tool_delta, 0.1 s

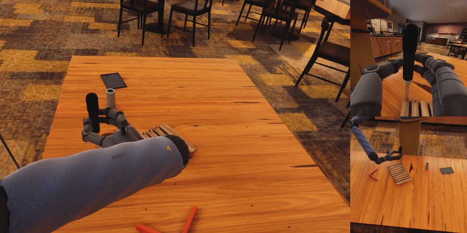R -189 527 679, -71 1 70, 70 -1 71, 23, tips 0 -23 176, 15 22 178, -15 23 177. Base. Camera 708, 6 58 81, 100 -10 0

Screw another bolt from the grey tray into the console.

R499504500500500500485t500521492i500481493m500484494
